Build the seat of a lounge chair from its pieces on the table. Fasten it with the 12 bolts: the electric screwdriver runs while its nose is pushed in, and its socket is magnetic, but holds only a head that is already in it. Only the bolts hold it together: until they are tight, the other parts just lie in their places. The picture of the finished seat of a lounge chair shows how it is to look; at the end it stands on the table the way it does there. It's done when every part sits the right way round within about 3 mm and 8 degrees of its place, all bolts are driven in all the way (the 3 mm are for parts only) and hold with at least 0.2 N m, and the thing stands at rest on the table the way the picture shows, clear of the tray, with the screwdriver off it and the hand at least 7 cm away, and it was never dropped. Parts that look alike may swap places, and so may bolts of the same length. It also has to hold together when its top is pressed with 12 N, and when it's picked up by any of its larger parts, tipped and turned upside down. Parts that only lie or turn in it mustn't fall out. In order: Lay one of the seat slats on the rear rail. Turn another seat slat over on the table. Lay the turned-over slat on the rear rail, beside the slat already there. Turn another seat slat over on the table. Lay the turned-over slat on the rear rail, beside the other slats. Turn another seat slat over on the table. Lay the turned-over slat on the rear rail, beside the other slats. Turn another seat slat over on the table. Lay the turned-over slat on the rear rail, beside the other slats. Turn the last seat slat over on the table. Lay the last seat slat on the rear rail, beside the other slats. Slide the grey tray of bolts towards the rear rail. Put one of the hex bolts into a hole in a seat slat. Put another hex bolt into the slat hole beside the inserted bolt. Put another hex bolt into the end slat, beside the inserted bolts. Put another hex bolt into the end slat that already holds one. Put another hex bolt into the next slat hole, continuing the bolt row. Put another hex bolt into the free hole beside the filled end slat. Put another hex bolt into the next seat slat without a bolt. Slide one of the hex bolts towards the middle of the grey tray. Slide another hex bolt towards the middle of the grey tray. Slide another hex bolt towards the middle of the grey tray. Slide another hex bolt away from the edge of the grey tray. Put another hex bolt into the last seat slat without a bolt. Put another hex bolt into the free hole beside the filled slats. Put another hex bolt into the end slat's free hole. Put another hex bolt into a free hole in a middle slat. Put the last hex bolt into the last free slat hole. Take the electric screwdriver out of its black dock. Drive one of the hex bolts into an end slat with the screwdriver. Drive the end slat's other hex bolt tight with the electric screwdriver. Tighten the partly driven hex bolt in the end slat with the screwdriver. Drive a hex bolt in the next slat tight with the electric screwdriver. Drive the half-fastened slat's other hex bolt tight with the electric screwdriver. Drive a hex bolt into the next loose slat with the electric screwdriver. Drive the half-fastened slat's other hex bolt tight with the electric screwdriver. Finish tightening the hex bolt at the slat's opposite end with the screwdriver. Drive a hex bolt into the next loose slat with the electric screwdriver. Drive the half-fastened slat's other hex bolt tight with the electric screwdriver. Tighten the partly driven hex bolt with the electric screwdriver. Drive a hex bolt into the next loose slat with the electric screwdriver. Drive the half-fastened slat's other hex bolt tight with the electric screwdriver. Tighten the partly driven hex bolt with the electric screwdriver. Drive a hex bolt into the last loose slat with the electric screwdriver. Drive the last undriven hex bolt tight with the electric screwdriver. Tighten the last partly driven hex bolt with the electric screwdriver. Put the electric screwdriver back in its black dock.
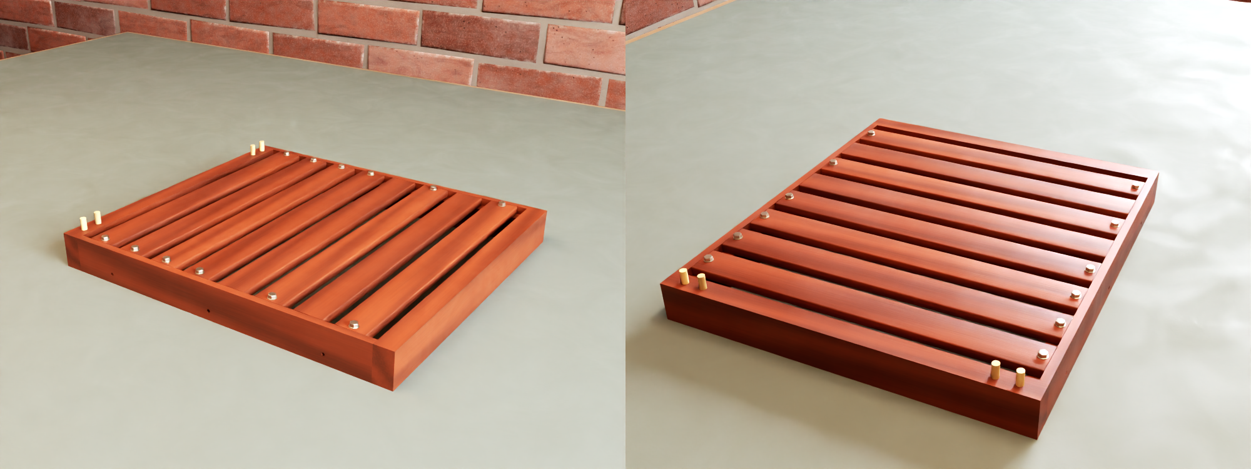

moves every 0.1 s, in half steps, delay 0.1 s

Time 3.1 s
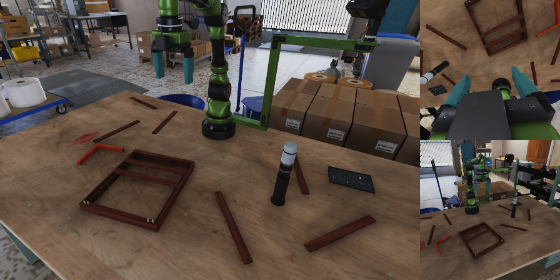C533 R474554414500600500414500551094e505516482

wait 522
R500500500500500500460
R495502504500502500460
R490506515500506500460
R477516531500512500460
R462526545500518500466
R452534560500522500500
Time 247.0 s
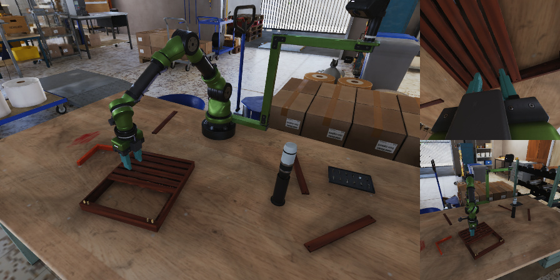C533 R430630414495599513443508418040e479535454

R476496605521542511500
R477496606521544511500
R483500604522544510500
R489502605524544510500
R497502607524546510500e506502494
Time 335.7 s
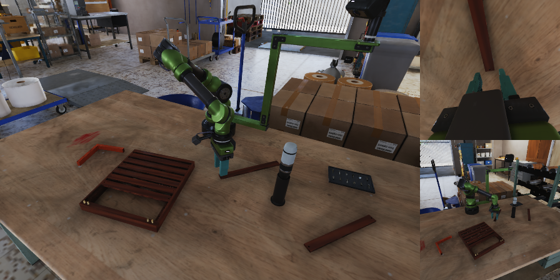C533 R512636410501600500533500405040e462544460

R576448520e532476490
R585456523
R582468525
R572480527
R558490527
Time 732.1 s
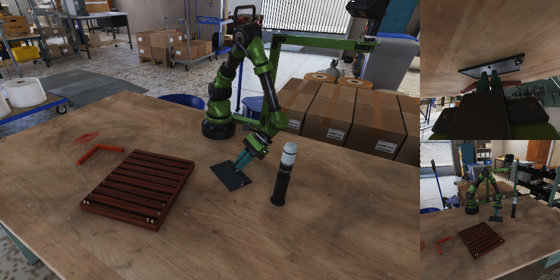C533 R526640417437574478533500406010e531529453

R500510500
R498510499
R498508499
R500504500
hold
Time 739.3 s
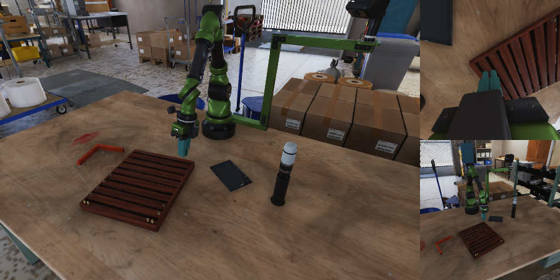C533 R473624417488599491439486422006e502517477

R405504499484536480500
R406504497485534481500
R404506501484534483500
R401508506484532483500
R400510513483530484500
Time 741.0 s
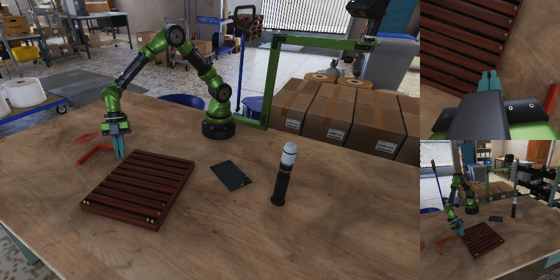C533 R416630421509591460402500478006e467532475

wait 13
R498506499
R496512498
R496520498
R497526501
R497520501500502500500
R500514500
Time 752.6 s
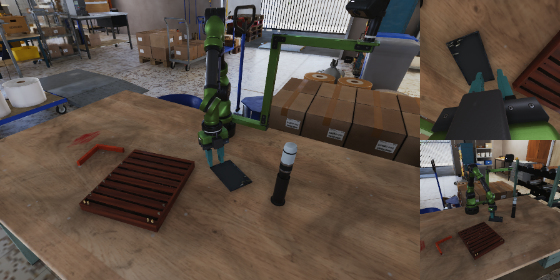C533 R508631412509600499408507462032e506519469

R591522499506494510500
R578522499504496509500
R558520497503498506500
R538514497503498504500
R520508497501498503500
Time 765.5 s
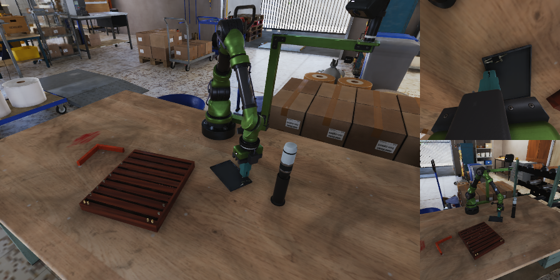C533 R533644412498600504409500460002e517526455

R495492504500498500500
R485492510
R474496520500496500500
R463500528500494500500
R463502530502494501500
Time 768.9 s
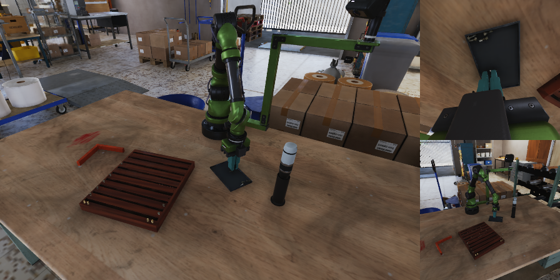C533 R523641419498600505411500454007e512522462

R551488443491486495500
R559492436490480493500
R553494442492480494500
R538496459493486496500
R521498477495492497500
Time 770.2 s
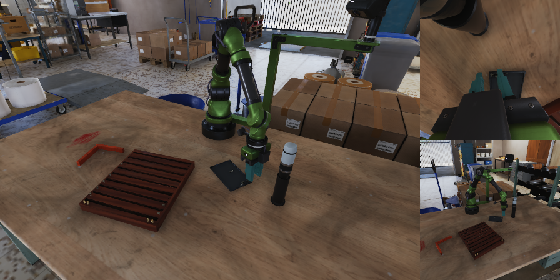C533 R539638402503600496421500439032e515526455

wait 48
R500500500500500500497
R498504499
R497510501
R497518501500500500497
R499522502500500500497
R500518500
R500512500500500500497
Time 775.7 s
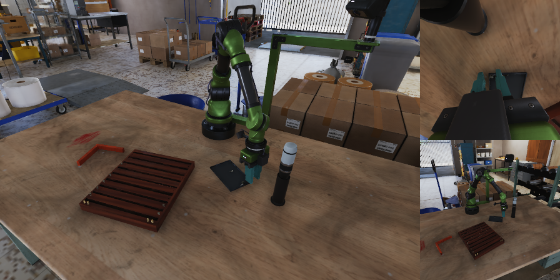C533 R539641402503600496421500439026e516527453

R501506498
R500506500500500500497
hold
R501502503500500500497
R502502501
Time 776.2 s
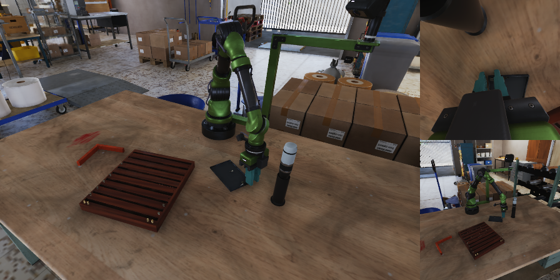C533 R539643401503600496421500439020e516528451

R500504500500500500497
hold
R500502500500500500497
hold
R500500500500500500497
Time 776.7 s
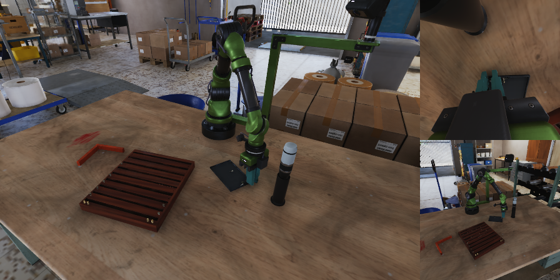C533 R539644402503600496421500439011e516528451

hold
R500500500500500500497
hold
hold
hold
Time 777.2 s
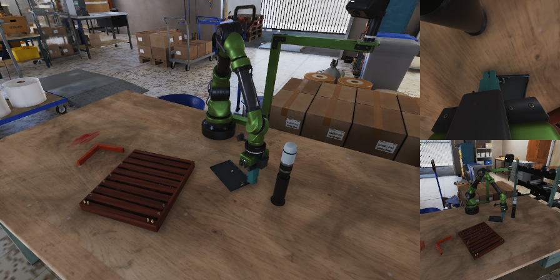C533 R539644401503600496421500439002e516528451

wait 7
R499500502
R498496504
R491494509500504500500
R480494516500506500500
R467496523500508500500
R462498529500510500500
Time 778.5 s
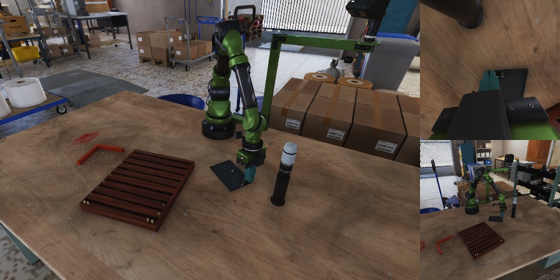C533 R536643404503600496419500441002e515527453

R462500532500510500500
R467504528500510500500
R477506517
R489508508
R496508503502502501500
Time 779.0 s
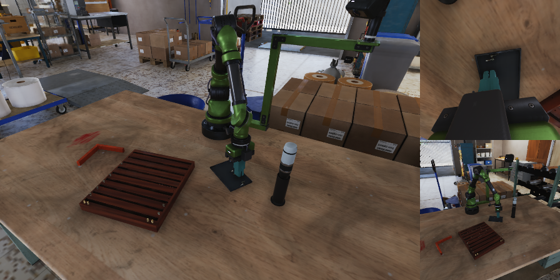C533 R528643411503600495415500448002e512523459

R498508504
hold
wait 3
R501508503500500500507
hold
hold
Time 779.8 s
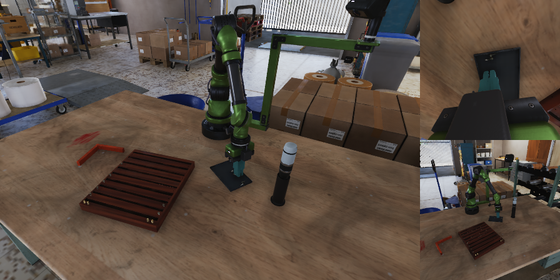C533 R527643411503600495414500448002e512523459

hold
hold
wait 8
R501504503503500499523
R501496498503498499500
R501486489502496501500
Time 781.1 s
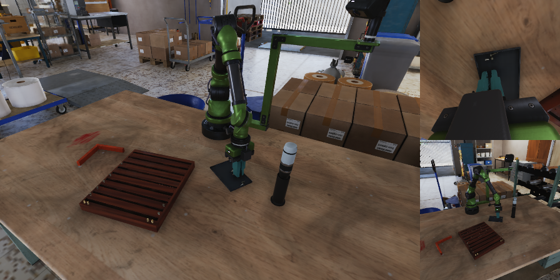C533 R527643411503600495414500448009e512523459

R502480476504492505500
R504482468511490506500
R504486471511488506500
R505492478508490506500
R502496488504494505500
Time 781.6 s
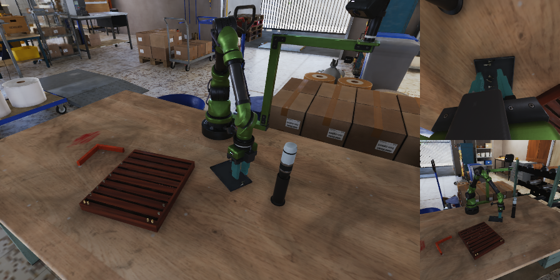C533 R528639405499600502419500442032e512525456

hold
hold
hold
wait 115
R500500500502500501497
R500504500
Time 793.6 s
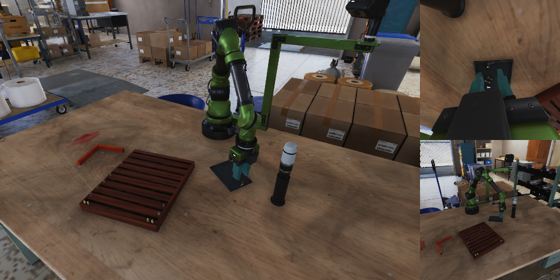C533 R528638404497600504420500440032e513526454

R498510499
R497516501
R499520502
R502518501498502499497
R500512500
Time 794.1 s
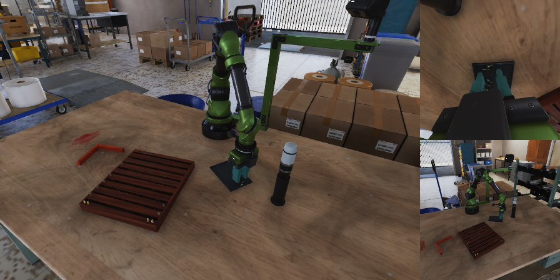C533 R528642404497600504420500440026e513528452

R500508500500500500497
hold
R500502500500500500497
R500504500
R502504501500500500497
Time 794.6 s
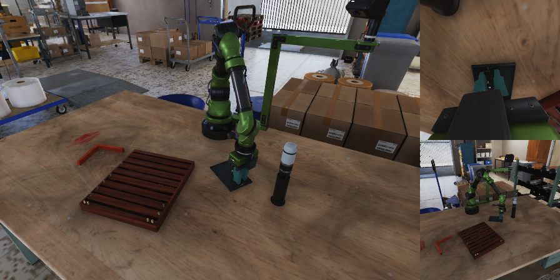C533 R528644404497600504420500440020e513528451

hold
R499500502500500500497
hold
R500498500500500500497
hold
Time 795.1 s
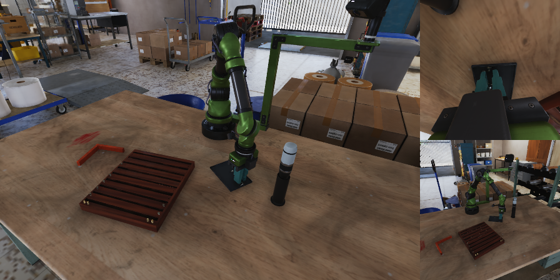C533 R528644404497600504420500440011e513528451

R501500498500500500497
hold
R500500500500500500497
hold
hold
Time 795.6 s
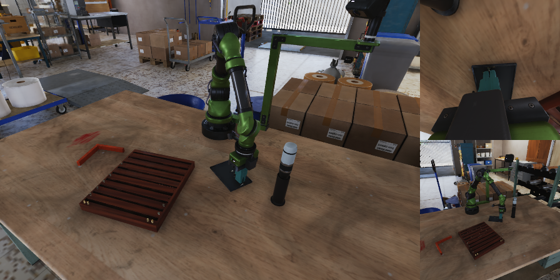C533 R528644404497600504420500440002e513528451

hold
hold
R500500500500500500507
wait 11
R499498502
R501494503
R500488500
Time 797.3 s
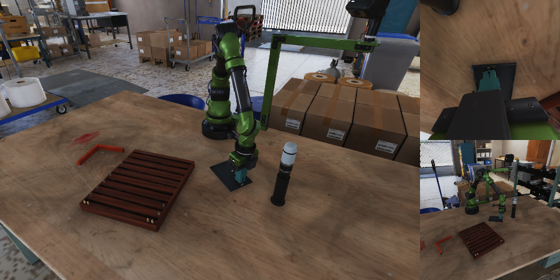C533 R528644404497600504420500440002e513528451

R496484503
R485486510500502500500
R474492520500506500500
R461498527500508500500
R453500529500508500500
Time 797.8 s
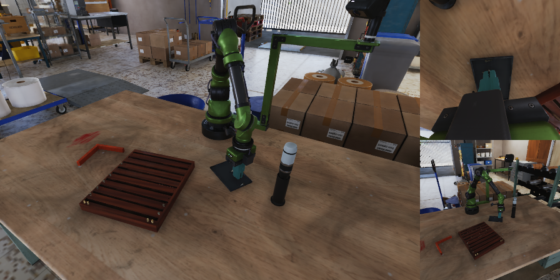C533 R525641407497600504418500442002e512526455

R453502529502508501500
R459504526502508501500
R474508518
R486512509500502500500
R494514503
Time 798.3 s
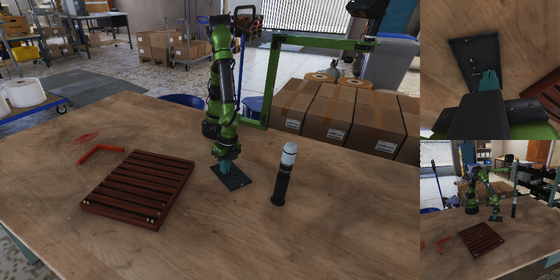C533 R514642413497600505415500448002e508523459

R497512501
hold
R500504500
hold
hold
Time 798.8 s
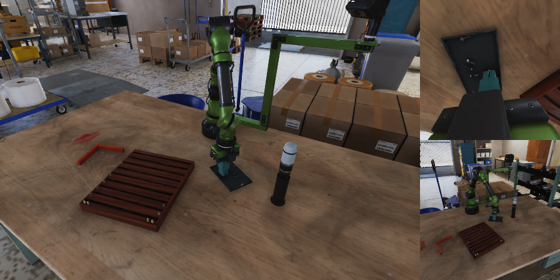C533 R513644414497600505415500448002e508524457

hold
hold
R500502500500500500515
R500502500500500500506
hold
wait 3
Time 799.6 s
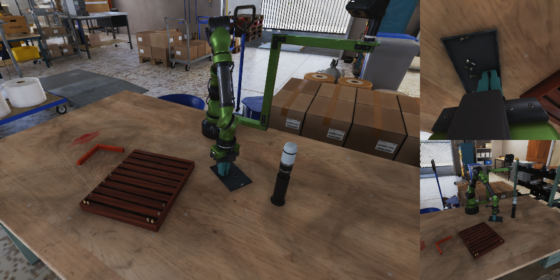C533 R513644414497600505415500448007e508524457

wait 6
R500498500
R500494500
R504488497500500500525
R511482492
R526480482498498499500
R540482467495494497500
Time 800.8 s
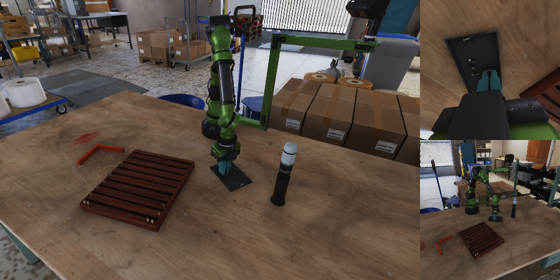C533 R514642413497600505415500448012e508524459

R553484456492490494500
R564488453490488493500
R562492456492488494500
R545496467494490494500
R525498479495494497500
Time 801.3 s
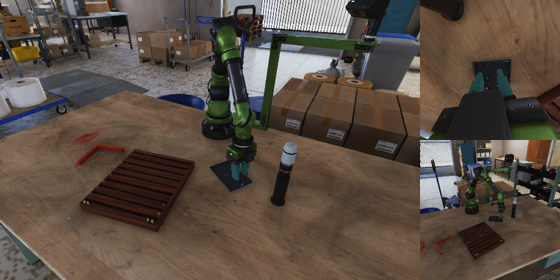C533 R529638402502600498420501441032e511525456

R510498490
hold
hold
hold
hold
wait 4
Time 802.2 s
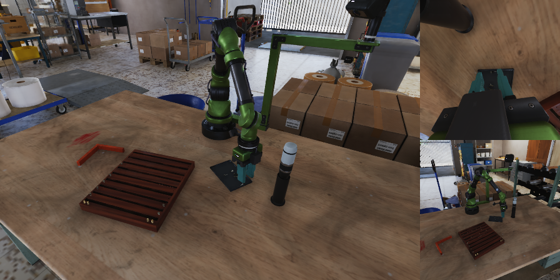C533 R532637399503600496421500438032e512526455

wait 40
R500502500500500500497
R499508497
R500514496500498500500
R499520497
R498522499
R500516500500498500497
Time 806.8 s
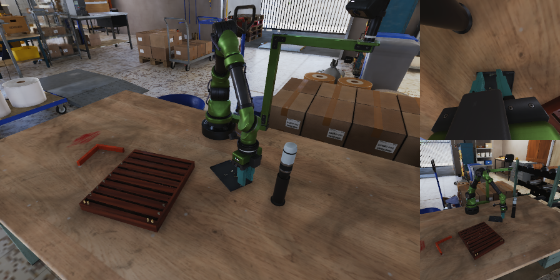C533 R532641399503600496422500438029e512527452

R500510500
R500508500500500500497
hold
R500504500500500500497
R500504500
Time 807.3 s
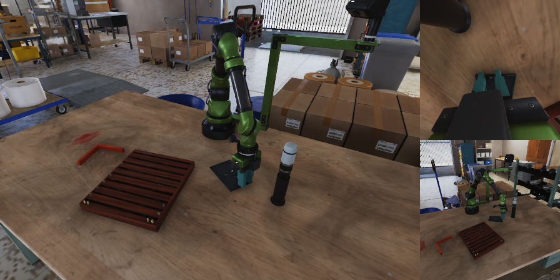C533 R532643399503600496422500437020e512529450

R500504500500500500497
hold
R500502500500500500497
hold
R501500498500500500497
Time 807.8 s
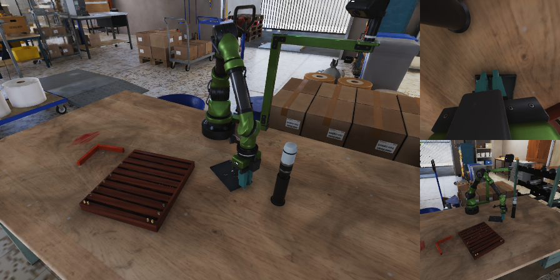C533 R532644399503600496422500437014e512529450

hold
R502500501500500500497
hold
R500500500500500500497
hold
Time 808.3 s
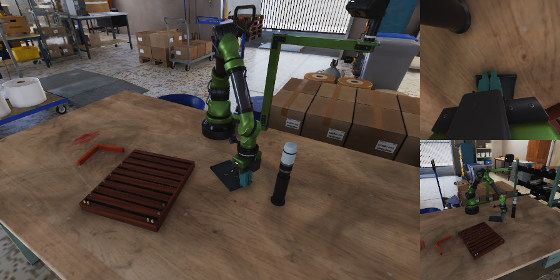C533 R532644399503600496422500437003e512529450

hold
hold
R500502500
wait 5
R500500500
R500498500
R500492500
R500486500
R495484502500504500500
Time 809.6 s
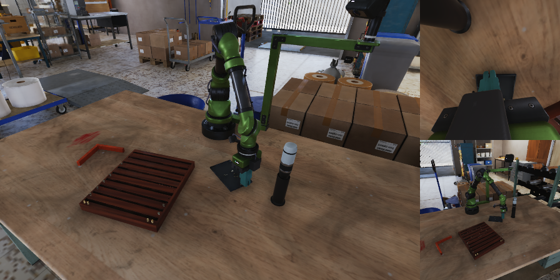C533 R532643399503600496422500437002e512529450

R486486506500510500500
R476492507500516500500
R468498508500520500500
R471506507500520500500
R486512506500512500500
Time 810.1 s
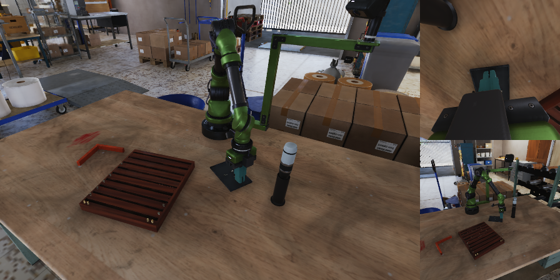C533 R526641400503600496415500448002e511526454

R495514502
R500512500
R500508500
R500504500
R500502500
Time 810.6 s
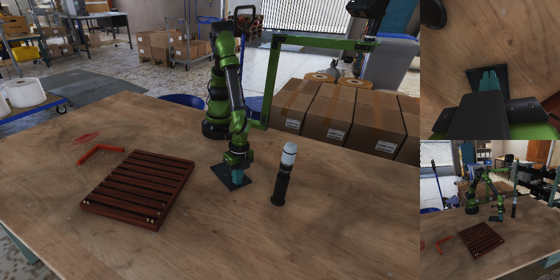C533 R525644401503600496413500451002e510527452

hold
hold
hold
hold
R500500500500500500507
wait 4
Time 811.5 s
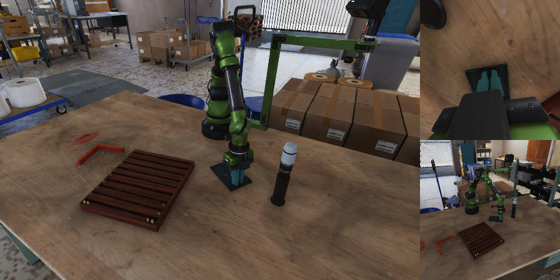C533 R525644401503600496413500451009e510527452

hold
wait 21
R500498500
R500492500
R499480502500502500500
R497466501501502498500
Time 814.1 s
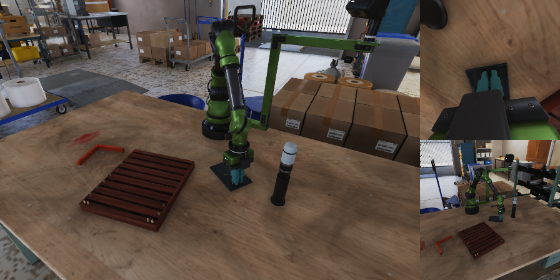C533 R525642401503600495413500451009e510527453

R498450504505506496513
R498432508508514493500
R497420510510524490500
R494414508516532486500
R494416508523538483500
